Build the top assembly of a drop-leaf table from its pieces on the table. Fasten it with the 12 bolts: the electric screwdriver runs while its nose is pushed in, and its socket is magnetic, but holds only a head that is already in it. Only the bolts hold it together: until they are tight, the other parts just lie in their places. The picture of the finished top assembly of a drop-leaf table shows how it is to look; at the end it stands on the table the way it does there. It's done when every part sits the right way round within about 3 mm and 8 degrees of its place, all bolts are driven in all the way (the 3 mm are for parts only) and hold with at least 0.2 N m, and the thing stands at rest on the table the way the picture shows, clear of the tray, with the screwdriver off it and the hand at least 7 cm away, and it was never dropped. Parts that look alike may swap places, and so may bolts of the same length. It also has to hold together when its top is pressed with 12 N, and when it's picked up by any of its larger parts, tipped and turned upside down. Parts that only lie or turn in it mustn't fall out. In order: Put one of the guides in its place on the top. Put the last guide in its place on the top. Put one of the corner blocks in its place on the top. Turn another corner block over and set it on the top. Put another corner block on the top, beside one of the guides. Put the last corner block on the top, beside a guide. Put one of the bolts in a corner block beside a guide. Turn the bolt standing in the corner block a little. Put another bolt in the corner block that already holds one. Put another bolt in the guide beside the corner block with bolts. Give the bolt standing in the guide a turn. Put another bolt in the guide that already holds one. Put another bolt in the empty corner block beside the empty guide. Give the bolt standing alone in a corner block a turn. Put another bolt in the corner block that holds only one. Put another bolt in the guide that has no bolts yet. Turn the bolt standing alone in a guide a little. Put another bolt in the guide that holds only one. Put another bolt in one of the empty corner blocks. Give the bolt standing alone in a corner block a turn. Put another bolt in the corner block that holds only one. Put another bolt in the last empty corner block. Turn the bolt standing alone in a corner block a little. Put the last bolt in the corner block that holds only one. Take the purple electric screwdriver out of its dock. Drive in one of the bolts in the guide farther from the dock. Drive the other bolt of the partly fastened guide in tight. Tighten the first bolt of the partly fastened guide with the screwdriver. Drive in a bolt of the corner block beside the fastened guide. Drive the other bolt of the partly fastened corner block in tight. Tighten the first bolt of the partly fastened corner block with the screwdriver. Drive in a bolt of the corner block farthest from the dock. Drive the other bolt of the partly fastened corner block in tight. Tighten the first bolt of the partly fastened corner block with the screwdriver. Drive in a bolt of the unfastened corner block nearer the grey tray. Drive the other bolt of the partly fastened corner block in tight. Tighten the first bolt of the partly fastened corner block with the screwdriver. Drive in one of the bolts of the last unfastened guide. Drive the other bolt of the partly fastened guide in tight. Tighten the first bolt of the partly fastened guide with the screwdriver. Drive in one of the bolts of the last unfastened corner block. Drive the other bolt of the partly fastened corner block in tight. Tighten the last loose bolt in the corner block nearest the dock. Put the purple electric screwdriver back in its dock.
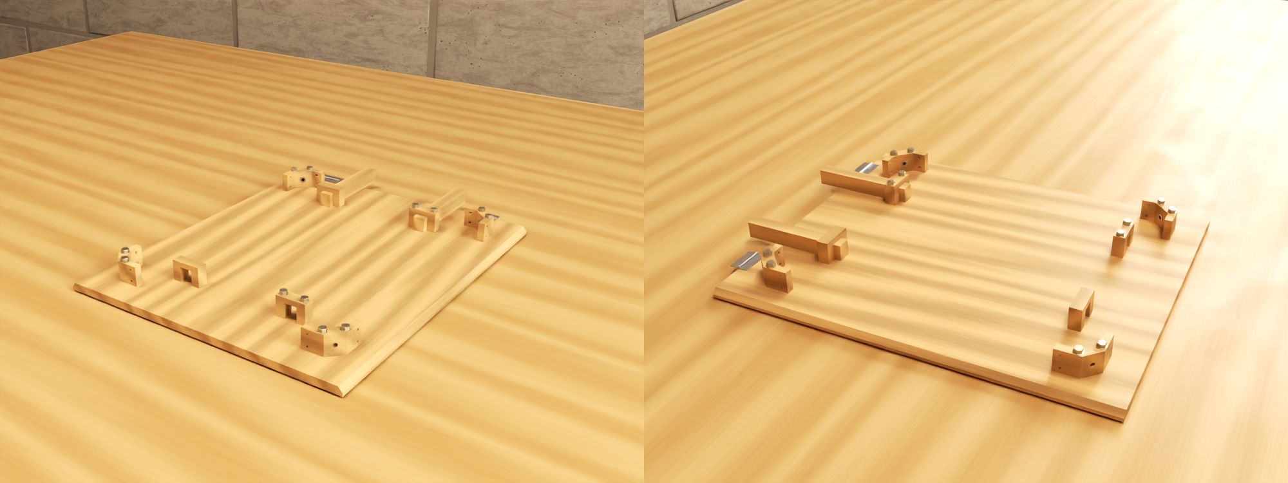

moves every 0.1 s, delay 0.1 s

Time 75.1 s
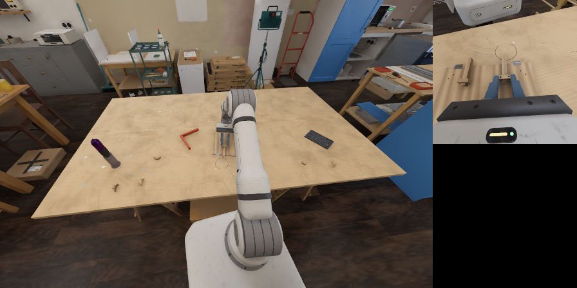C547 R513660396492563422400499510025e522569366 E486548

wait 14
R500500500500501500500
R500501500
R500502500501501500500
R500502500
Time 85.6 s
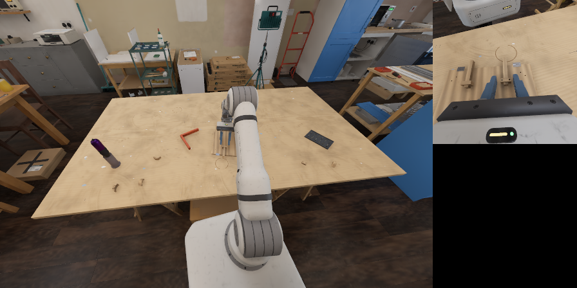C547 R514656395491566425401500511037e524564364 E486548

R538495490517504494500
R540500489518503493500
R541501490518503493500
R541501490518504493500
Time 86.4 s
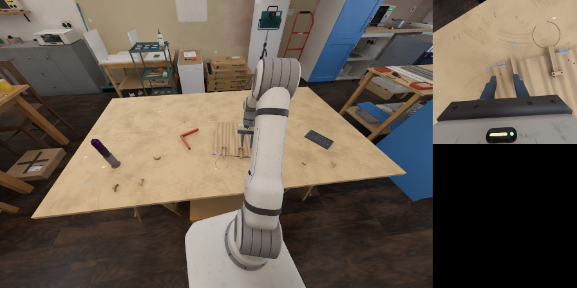C547 R545653387499593464404509525037e537537341 E486548

R541500491518504493500
R542499491518504493500
R543498491518505493500
R543498490518506493500
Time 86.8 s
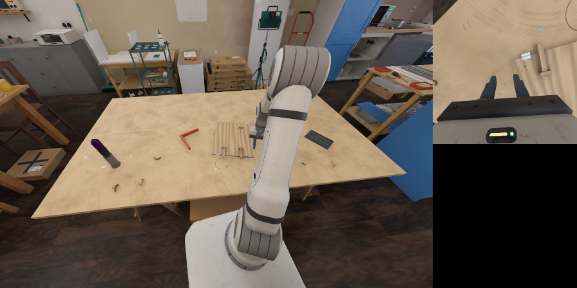C547 R560654384506599485406510532037e542529329 E486548

R543498490518506494500
R542498490518506494500
R544497490518506494500
R544497490518506494500
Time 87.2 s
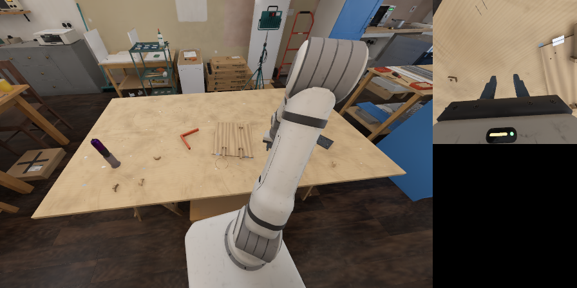C547 R580653380515598513410508543037e547524319 E486548

R545496490518506494500
R544497489517506493500
R544497489517506493500
R543496488516505493500
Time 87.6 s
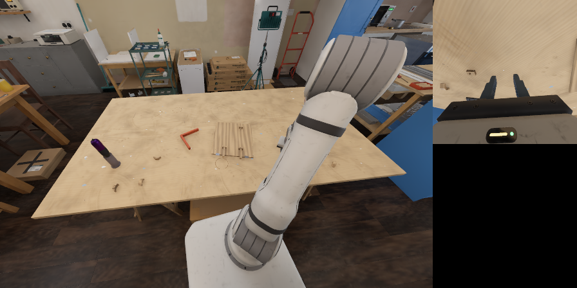C547 R596652376524591533414504551037e553522312 E486548

R544495488515505492500
R542496489513505492500
R538499490512505492500
R528507492509504494500
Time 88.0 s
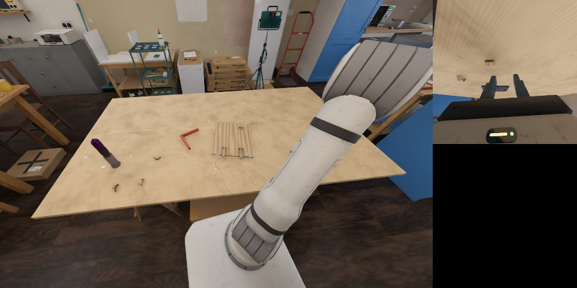C547 R615651371537578551419500559037e561524309 E486548

R517517494506503496500
R507520498
R503517499
R500510500
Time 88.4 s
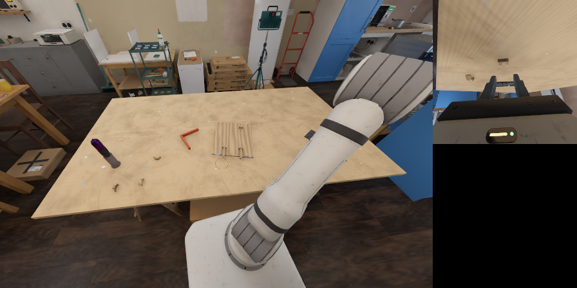C547 R623656369544570556422499562037e569529312 E486548

hold
hold
hold
hold
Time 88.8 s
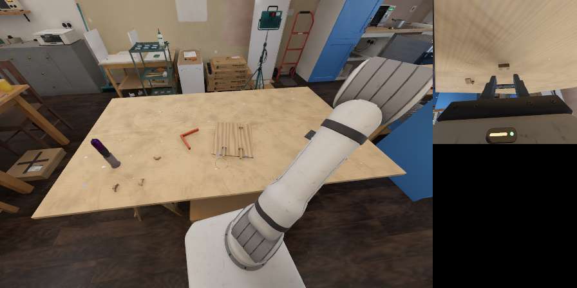C547 R623659369544570556422500562037e571530314 E486548

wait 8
R500501500
R500506500
R500510499
R500512500
R500511500
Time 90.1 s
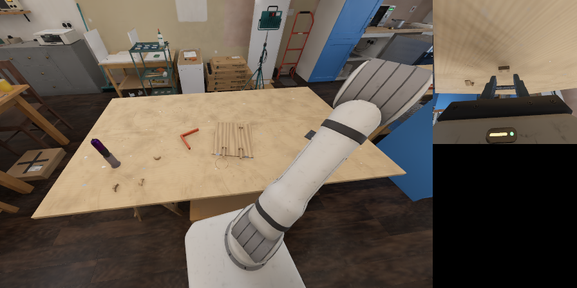C547 R623661369544570556422500562037e573532315 E486548

R500510500
R500508500
R500505500
R500502500
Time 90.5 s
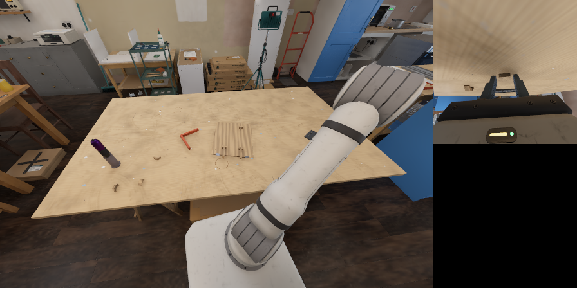C547 R623665369544570556422500562037e576534317 E486548

hold
R500500500500499500480
hold
hold
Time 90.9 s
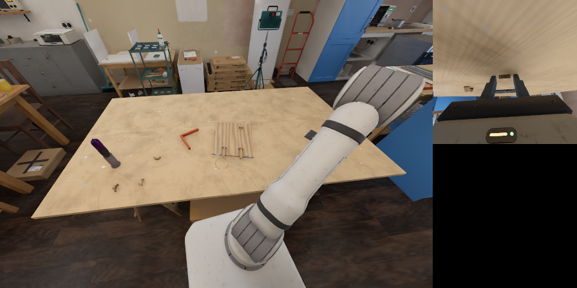C547 R623665369544570556421500562037e576535318 E486548

hold
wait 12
R500499500
R500490500
R498481502501501501500
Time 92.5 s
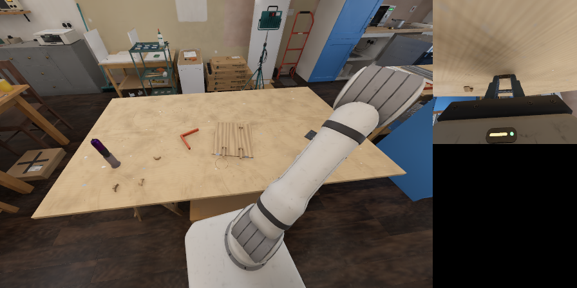C547 R623665369544570556421500561025e576535318 E486548

R490477506503505504500
R481480513506509509500
R472487520509513514500
R466494524511515517500
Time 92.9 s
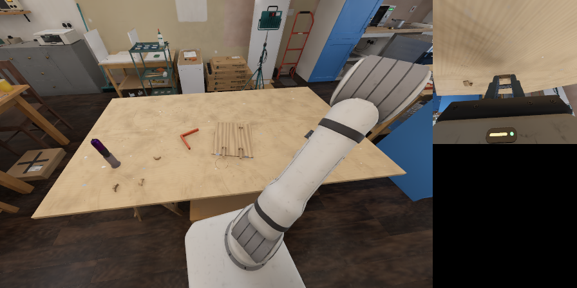C547 R619657371543570556426492566025e569529314 E486548

R462498527512517519500
R461499528513518520500
R460498528513518520500
R461498528512518520500
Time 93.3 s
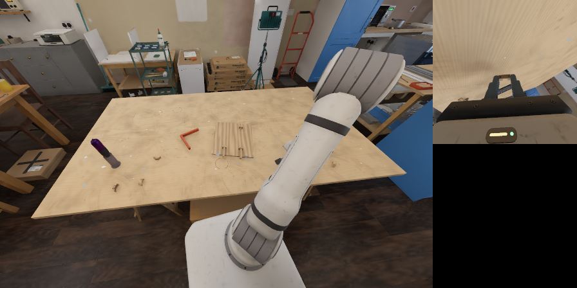C547 R605656382538571559449464578025e560528319 E486548

R461498529511518521500
R461499529511519521500
R460500529511519521500
R460499528511518521500
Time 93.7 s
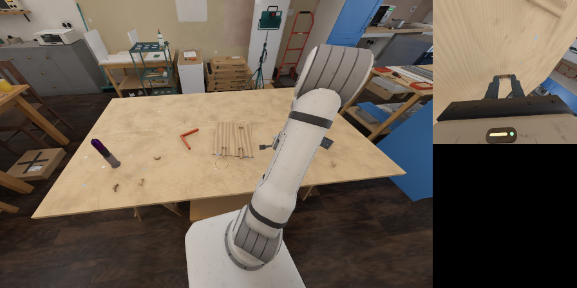C547 R588655394533572561484441579025e552528324 E486548

R461498528510518522500
R461497528510518522500
R460498528509518522500
R461498528509518522500
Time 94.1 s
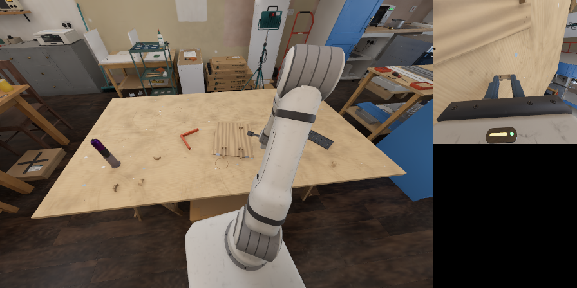C547 R574654404529572563519432571025e544528328 E486548

R461498528508519522500
R460498528508519522500
R460498529508518522500
R460498529508518522500
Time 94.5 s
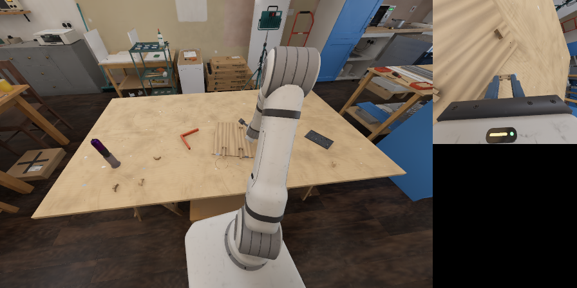C547 R558653415523573565556436552025e537530333 E486548

R460498528507518523500
R460497528507518523500
R461497528506518523500
R461498528506518523500
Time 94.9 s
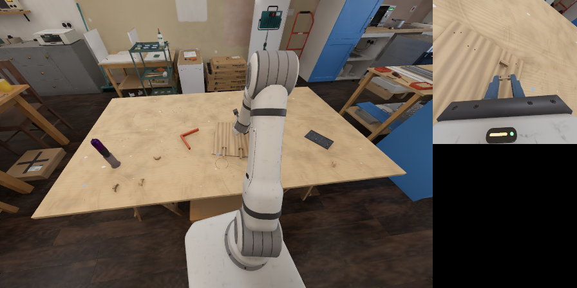C547 R540652429517572567587457524025e530533337 E486548

R462498526505517522500
R465499524504516520500
R471502520504513517500
R477508516503510513500
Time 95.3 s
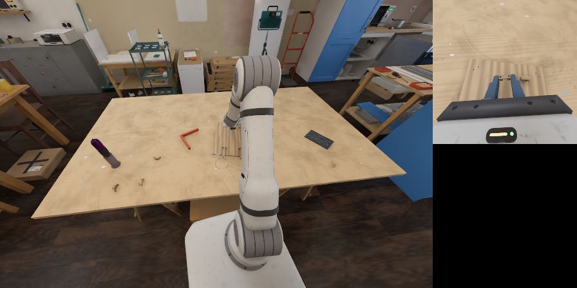C547 R527652438512572569598482502025e523537342 E486548

R486513510502506508500
R494515505501503504500
R498510501501501502500
hold
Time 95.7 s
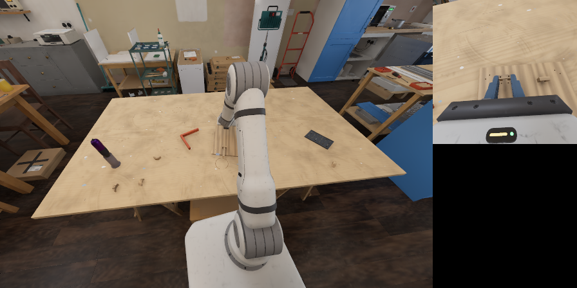C547 R519656444509571570599499488025e520542346 E486548

hold
hold
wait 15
R500500500
R500504498499500500500
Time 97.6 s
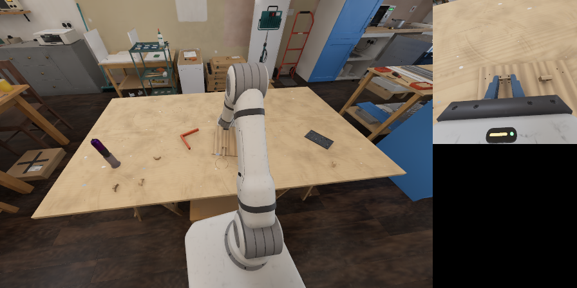C547 R519658444509570570599500488025e520542347 E486548

R499509496
R499511496
R499509498
R500505499
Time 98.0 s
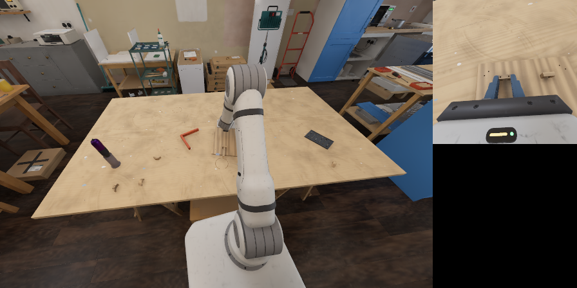C547 R518661443509571570599500488025e520543348 E486548

R500502500
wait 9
R500499500500500500514
R500499500500500500508
hold
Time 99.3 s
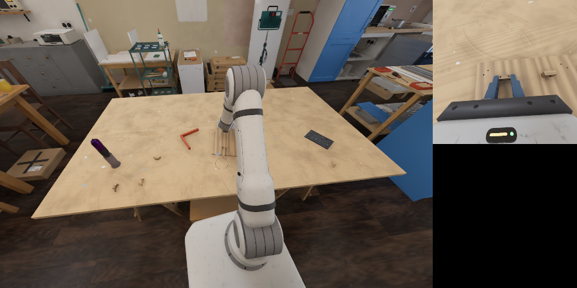C547 R518662443509571570599500488025e520544349 E486548

hold
hold
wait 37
R500496500
R500489500
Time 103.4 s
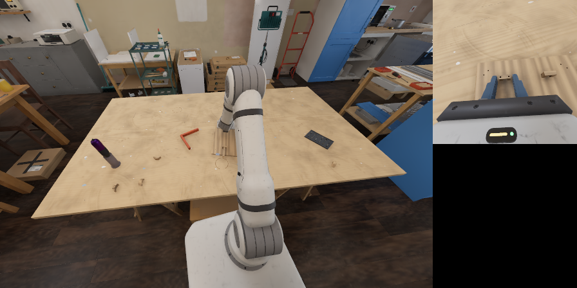C547 R518662443509571570599500488033e520544349 E486548

R505480497499500500520
R514474492497498498500
R525477487494495497500
R535488483492493495500
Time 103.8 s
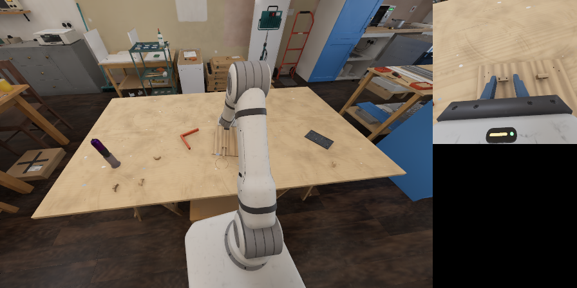C547 R521655442509572569599499489041e521539344 E486548

R541498480491492495500
R543502478490492495500
R545501476491492495500
R546501475491491495500
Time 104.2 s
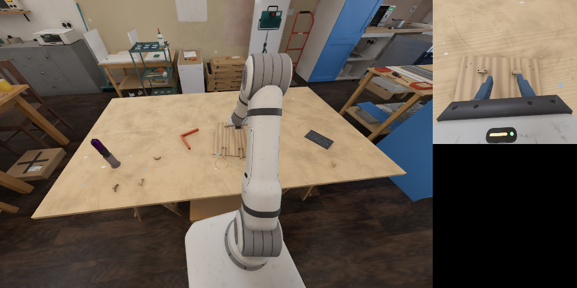C547 R536652434507579560600491500053e530534339 E486548

R548501474491491496500
R549501473491491497500
R550501473492491498500
R550501473493491498500
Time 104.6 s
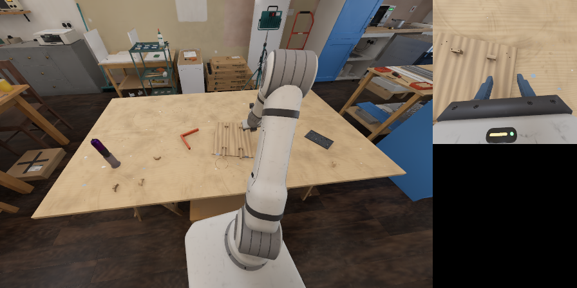C547 R555652424505586551598486514053e540532334 E486548

R550500474493492499500
R549500474492492499500
R550500474491492498500
R550500473490492496500
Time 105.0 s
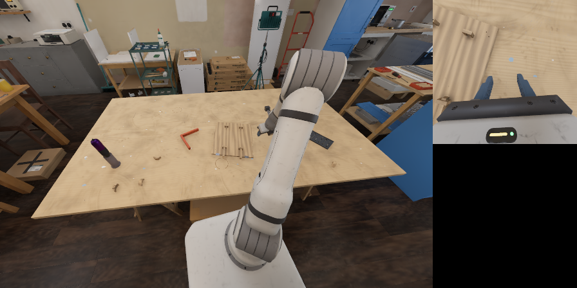C547 R575652414500591542595487528053e551531330 E486548

R550500473489492495500
R550500472487492494500
R551500473485492493500
R551500474485493491500
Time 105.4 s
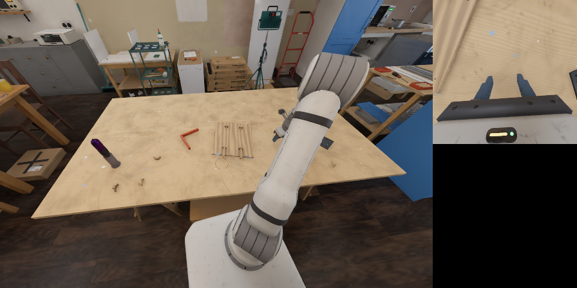C547 R595652402502596528590487541053e559532327 E486548

R549500474484493490500
R547499474484493490500
R545499476484494490500
R543500478484494490500
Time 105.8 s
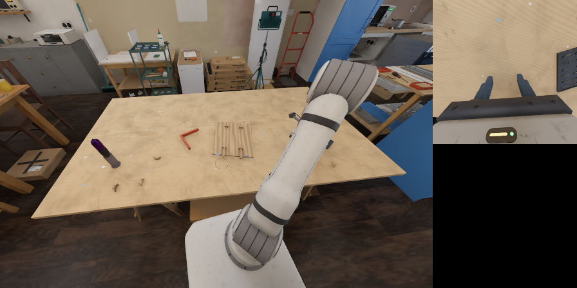C547 R615652391512599507584486553053e566536328 E486548

R542500479484494489500
R541499479484495489500
R539498480484495489500
R538498481484495489500
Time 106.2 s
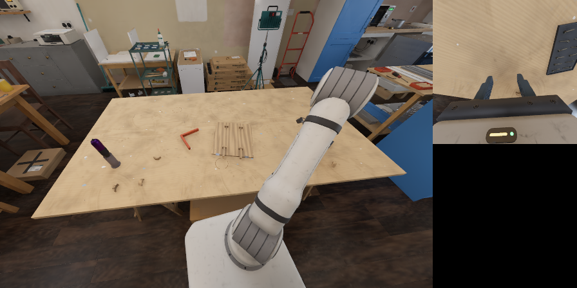C547 R633652382525596487577488562053e572540331 E486548

R537498481484494489500
R536498481484495489500
R535497482484495490500
R534498484484495490500
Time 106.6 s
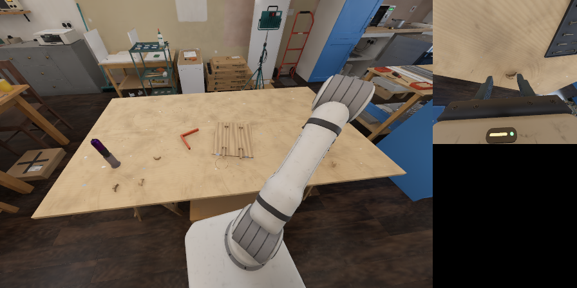C547 R648651374540586469571492570053e577546334 E486548

R530502486486496491500
R523511489489497492500
R514517493492498495500
R506520497
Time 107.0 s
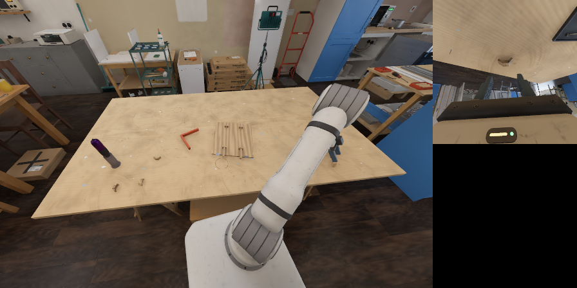C547 R659652368551575457567498574053e582553337 E486548

R502515500499499499500
R500508500
hold
hold
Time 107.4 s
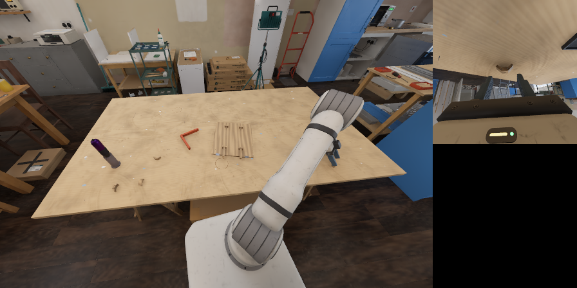C547 R662659366554570454565500576053e584558339 E486548

hold
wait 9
R501502500
R501507500
R502510500499501500500
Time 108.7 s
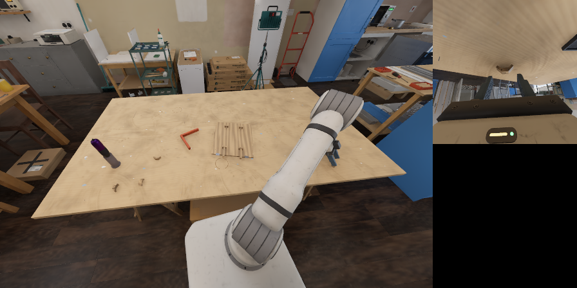C547 R662659367554571454565499576053e584558339 E486548

R501511500
R501510501
R500510500
R500508500
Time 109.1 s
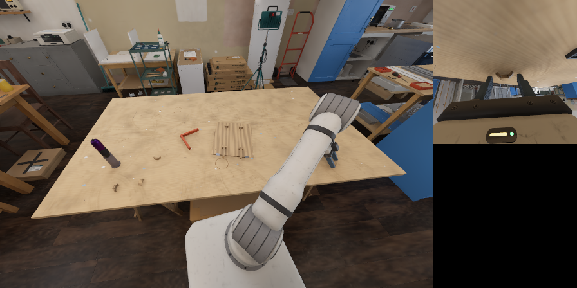C547 R663664367554570453566500575053e585561341 E486548

hold
hold
hold
R500500500500500500483
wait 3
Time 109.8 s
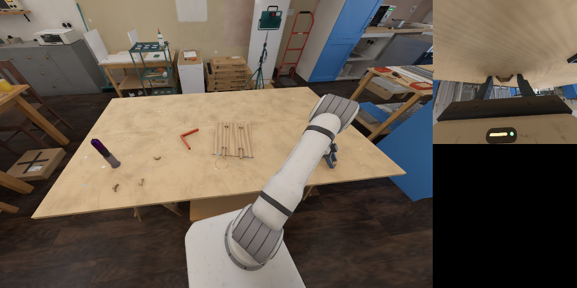C547 R663665367554570453566500575053e586562342 E486548

hold
hold
hold
R500500500500500500496
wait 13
R500495499
R499486499
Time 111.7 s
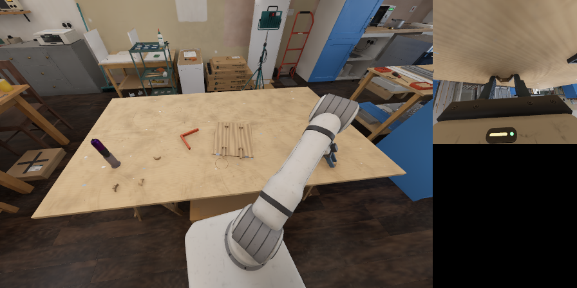C547 R663665367554570453566500575039e586562342 E486548

R490480500503500502500
R476479504507500506500
R463484507511501510500
R456493508513501512500
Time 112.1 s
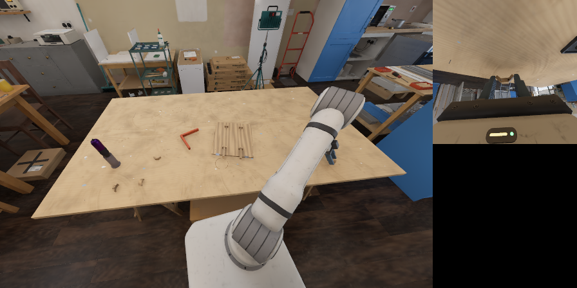C547 R656658368550575458566498575039e582555339 E486548

R452500509514502513500
R450501510515502513500
R450500510515502513500
R451500509515501513500
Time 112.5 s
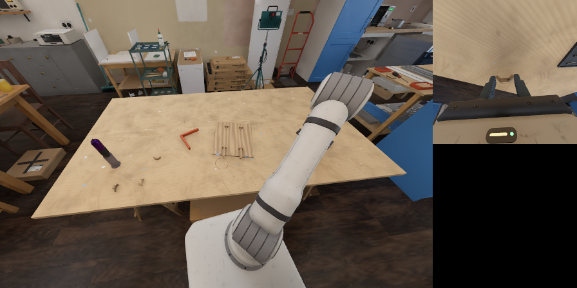C547 R639657371537588471568495573039e574544333 E486548

R451500510515501514500
R451500510515502514500
R450499510515502514500
R450499510514501514500
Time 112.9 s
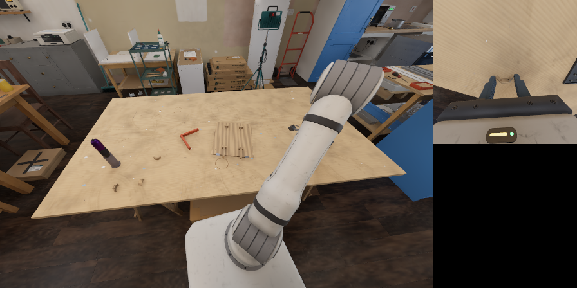C547 R617657375518598492571493570039e567535327 E486548

R450499510514501514500
R450499510514502514500
R450498510515502514500
R450497510515501515500
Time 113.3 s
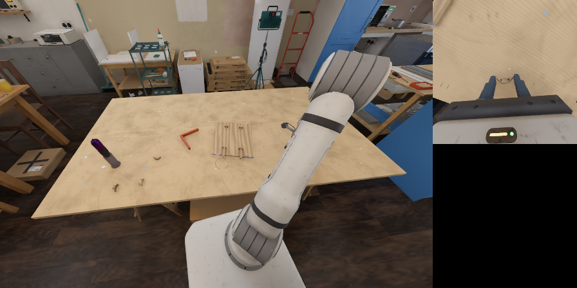C547 R597656379500599511574492567039e561530322 E486548

R451497510514501515500
R451497510514501515500
R450497510514501514500
R450497510514502514500
